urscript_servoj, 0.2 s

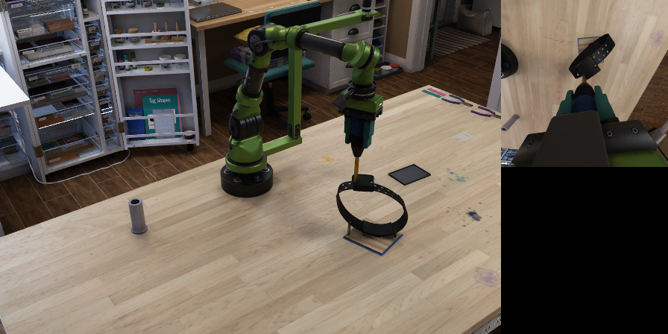R joints 2 15 14 76 -38 108 -135, 413 69 1076, 0 1 -100, 93 37 1, 38. Camera 1307 -844 1757, -72 47 -52, 56 83 -3
servoj([0.0266, 0.2673, 0.2443, 1.3182, -0.6626, 1.8905, -2.3516])
rq_move(153)

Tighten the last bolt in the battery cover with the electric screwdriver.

servoj([0.0280, 0.2687, 0.2440, 1.3212, -0.6597, 1.8864, -2.3514])
rq_move(180)
